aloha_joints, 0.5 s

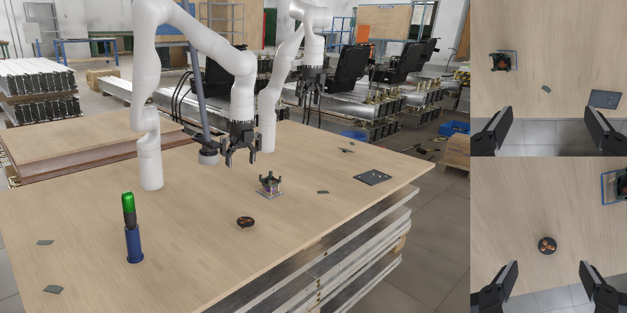R joints -7 26 -34 96 16 63 133, 469 -202 216, -1 0 -100, 26 97 0, 75. L joints -24 19 -62 87 17 83 141, 419 190 343, 0 0 -100, 0 100 0, 85. Camera 1218 -855 645, -71 59 -38, 64 77 1
[-0.417, 0.337, -1.086, 1.526, 0.300, 1.457, 2.462, 1.00, -0.117, 0.448, -0.598, 1.682, 0.273, 1.104, 2.319, 0.88]

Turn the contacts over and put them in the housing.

[-0.417, 0.338, -1.086, 1.526, 0.300, 1.457, 2.462, 1.00, -0.046, 0.665, -0.450, 1.727, 0.368, 0.833, 2.071, 0.88]
